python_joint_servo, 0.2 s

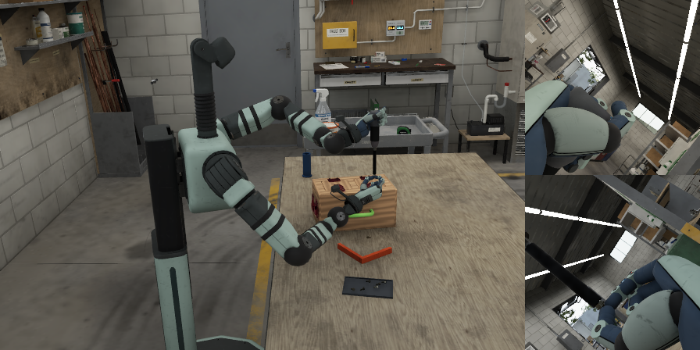R joints 37 25 113 89 -52 3 -49, 612 -62 244, 53 74 43, 75 -64 17, 0, tips 16 34 90, 16 45 91, 6 38 53, -8 36 47. L joints 111 3 62 83 -22 78 7, 642 -98 466, 70 -65 30, -60 -76 -25, 0, tips 33 -53 86, 16 -30 65, 4 -27 62, -7 -25 57. Torso joints 691. Base. Camera -135 -1635 892, 20 92 -34, 97 -23 -5
right.servo_j([0.650, 0.432, 1.977, 1.549, -0.904, 0.056, -0.856])
right.gripper.move(0.000)
right.move_thumb(0.016, 0.034, 0.090)
right.move_index(0.016, 0.045, 0.091)
right.move_middle(0.006, 0.038, 0.053)
right.move_ring(-0.008, 0.036, 0.047)
left.servo_j([1.940, 0.044, 1.075, 1.450, -0.380, 1.356, 0.126])
left.gripper.move(0.000)
left.move_thumb(0.033, -0.053, 0.086)
left.move_index(0.016, -0.030, 0.065)
left.move_middle(0.004, -0.027, 0.062)
left.move_ring(-0.007, -0.025, 0.057)
torso.move(0.691)
base.move(0.000, 0.000, 0.000)

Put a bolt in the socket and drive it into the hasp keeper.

right.servo_j([0.652, 0.435, 1.977, 1.554, -0.900, 0.064, -0.857])
right.move_thumb(0.016, 0.040, 0.086)
right.move_index(0.017, 0.040, 0.088)
right.move_middle(0.006, 0.037, 0.053)
left.servo_j([1.939, 0.047, 1.080, 1.452, -0.376, 1.354, 0.123])
left.move_thumb(0.028, -0.063, 0.080)
left.move_index(0.017, -0.037, 0.042)
left.move_middle(0.005, -0.038, 0.045)
left.move_ring(-0.006, -0.037, 0.042)
